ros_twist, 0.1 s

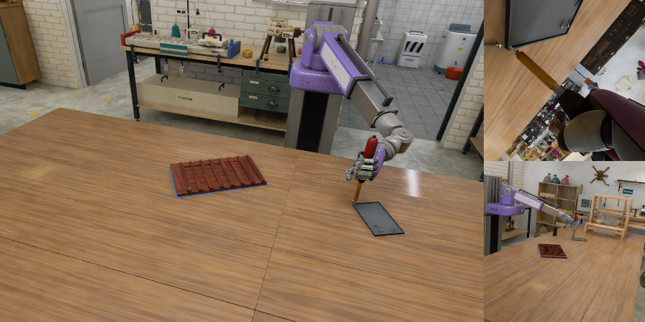R 718 141 136, 26 -96 -10, 94 27 -20, 0, tips 36 64 103, 19 31 73, 5 29 74, -8 26 68, -20 28 66. Base. Camera 1623 38 663, -83 -20 -52, -27 96 5

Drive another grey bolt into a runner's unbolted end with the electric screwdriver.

twist: {linear: {x: -0.001, y: -0.005, z: -0.009}, angular: {x: 0.00, y: 0.00, z: 0.00}}
gripper: {position: 0.000}
thumb: {thumb_x: 0.000, thumb_y: 0.000, thumb_z: 0.000}
index: {index_x: 0.000, index_y: 0.000, index_z: 0.000}
middle: {middle_x: 0.000, middle_y: 0.000, middle_z: 0.000}
ring: {ring_x: 0.000, ring_y: 0.000, ring_z: 0.000}
little: {little_x: 0.000, little_y: 0.000, little_z: 0.000}
cmd_vel: {linear: {x: 0.000, y: 0.000}, angular: {z: 0.00}}
